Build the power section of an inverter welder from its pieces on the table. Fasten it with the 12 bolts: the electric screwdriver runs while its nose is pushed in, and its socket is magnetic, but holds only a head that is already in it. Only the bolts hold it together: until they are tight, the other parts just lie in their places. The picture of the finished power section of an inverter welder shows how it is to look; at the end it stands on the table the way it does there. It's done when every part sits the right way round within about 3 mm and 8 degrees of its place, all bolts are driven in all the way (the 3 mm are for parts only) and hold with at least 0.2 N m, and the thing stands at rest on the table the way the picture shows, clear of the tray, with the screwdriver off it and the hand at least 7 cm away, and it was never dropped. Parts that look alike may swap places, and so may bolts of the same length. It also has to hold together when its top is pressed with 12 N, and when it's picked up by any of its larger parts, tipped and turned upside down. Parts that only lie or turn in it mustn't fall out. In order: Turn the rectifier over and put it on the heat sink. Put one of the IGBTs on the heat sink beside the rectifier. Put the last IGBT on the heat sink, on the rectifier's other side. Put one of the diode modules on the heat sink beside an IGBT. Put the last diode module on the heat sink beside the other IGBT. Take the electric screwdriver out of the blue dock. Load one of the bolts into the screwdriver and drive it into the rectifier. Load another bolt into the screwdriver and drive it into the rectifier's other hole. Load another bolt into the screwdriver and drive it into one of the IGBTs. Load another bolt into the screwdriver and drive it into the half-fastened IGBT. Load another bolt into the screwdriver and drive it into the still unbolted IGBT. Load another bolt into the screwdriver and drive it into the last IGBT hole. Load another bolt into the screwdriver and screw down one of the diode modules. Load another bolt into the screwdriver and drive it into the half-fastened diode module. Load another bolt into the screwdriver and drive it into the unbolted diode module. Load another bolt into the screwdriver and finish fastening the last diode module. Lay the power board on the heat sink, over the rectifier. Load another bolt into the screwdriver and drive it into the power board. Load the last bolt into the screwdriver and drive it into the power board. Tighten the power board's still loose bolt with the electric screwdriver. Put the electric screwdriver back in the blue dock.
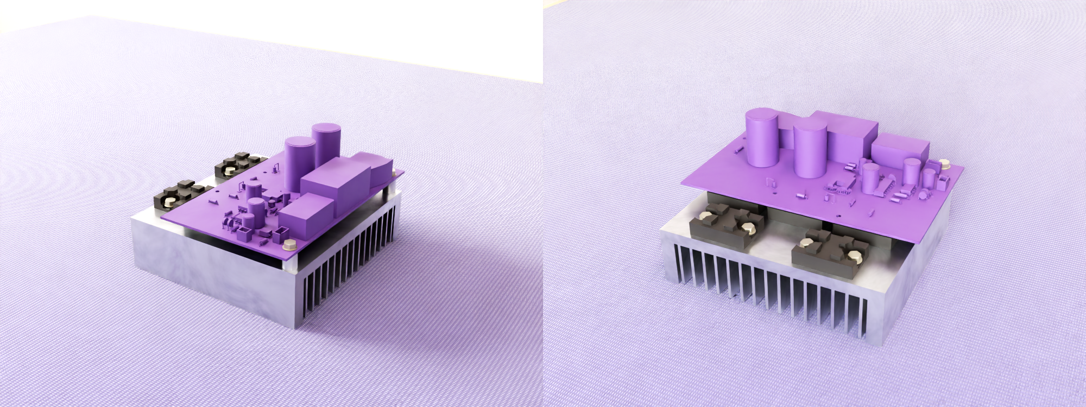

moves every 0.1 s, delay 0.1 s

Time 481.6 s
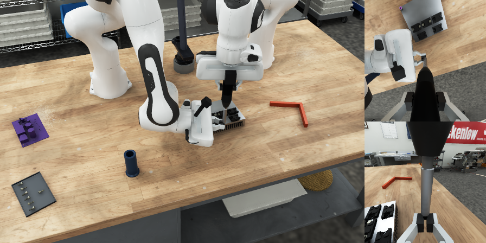C543 R537703465599510500500500400004e454588503 L536663464501600499600499496033e584574567

L500502501
L500500501
L499499500
hold
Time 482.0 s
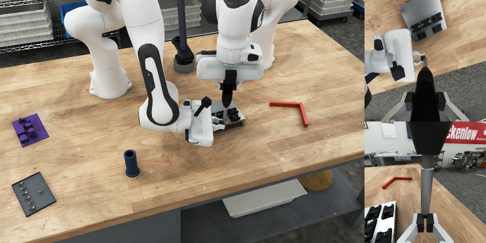C543 R537702465599510499499500400003e454588503 L536663464501600499600499496033e584573568

hold
R500499500500500500497
hold
hold
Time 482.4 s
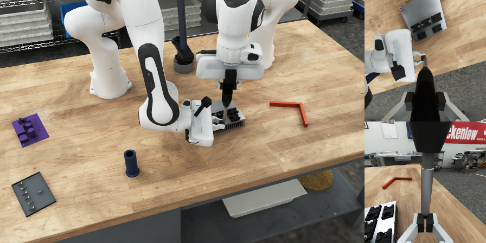C543 R537702465599510500500500400003e454588503 L536663464501600499600499496033e584573568

R501499501500500500507
hold
hold
hold
